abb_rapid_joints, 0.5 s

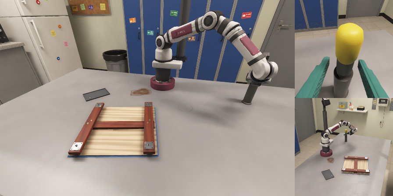R joints -56 62 67 29 98 19, 91 498 132, -82 30 -49, 34 94 1, 56. Camera 867 158 434, -81 -26 -52, -29 96 -2
MoveAbsJ [-55.7,61.8,67.4,28.9,98.0,19.1], vmax, fine, tool0;
g_MoveTo 55.9;

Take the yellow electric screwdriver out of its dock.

MoveAbsJ [-55.7,61.8,67.3,28.9,98.0,19.1], vmax, fine, tool0;
g_MoveTo 10.5;
